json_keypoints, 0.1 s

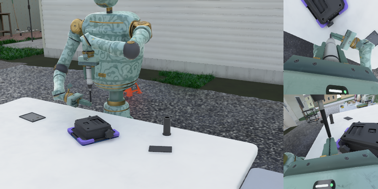R 334 38 120, -17 97 -18, 98 17 0, 2. L 334 50 283, 1 0 -100, 25 -97 0, 34. Base. Camera 1791 1244 742, -83 -48 -29, -50 87 -1
{"right": {"points": [354.7, -77.9, 142.2, 323.5, 36.4, 119.9, 344.8, 40.2, 120.0]}, "left": {"points": [332.8, 49.9, 403.0, 340.8, 23.6, 283.1, 327.1, 75.8, 282.9]}, "base": [0.0, 0.0, 0.000]}

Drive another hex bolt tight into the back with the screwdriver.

{"right": {"points": [354.6, -77.8, 142.4, 324.2, 36.6, 120.3, 343.9, 40.1, 120.3]}, "left": {"points": [332.3, 50.1, 400.5, 336.2, 40.4, 280.6, 331.7, 59.9, 280.5]}, "base": [0.0, -0.1, 0.000]}
